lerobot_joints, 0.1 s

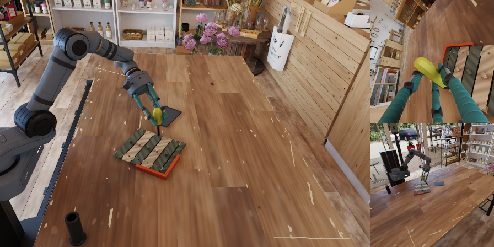R joints -36 -8 32 94 -85 90 -65, 616 166 153, 50 -66 -56, -86 -44 -25, 45. Torso joints 584. Base. Camera 590 -722 802, 11 79 -60, 99 -9 6
{"j1.pos": -36.0, "j2.pos": -7.8, "j3.pos": 31.9, "j4.pos": 94.3, "j5.pos": -85.1, "j6.pos": 90.2, "j7.pos": -65.2, "grip.pos": 35, "t1.pos": 584.2, "forward.pos": 0.0, "left.pos": 0.0, "turn_left.pos": 0.0}

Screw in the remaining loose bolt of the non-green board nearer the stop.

{"j1.pos": -36.5, "j2.pos": -7.5, "j3.pos": 32.9, "j4.pos": 92.9, "j5.pos": -85.9, "j6.pos": 91.7, "j7.pos": -66.7, "grip.pos": 23, "t1.pos": 584.2, "forward.pos": 0.0, "left.pos": 0.0, "turn_left.pos": 0.0}
